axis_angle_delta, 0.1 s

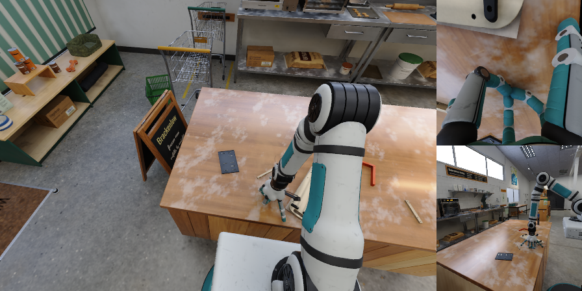R 428 3 3, 1 0 -100, -24 97 0, 2, tips 0 -7 123, 107 -35 134, 7 6 125, -7 7 125, -107 -35 134. Base. Camera 17 198 900, 61 9 -78, 15 -99 0

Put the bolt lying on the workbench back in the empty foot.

position: -0.1 -0.1 -0.6; rotation: -0.14 0.50 -0.85 0.5; gripper: 1.8; thumb: 0.0 -1.1 1.0; index: 0.5 -0.1 -0.5; middle: 0.4 0.9 0.8; ring: -0.4 0.8 0.8; little: -0.7 -0.2 -0.5
base: 0.0 0.0 0.0
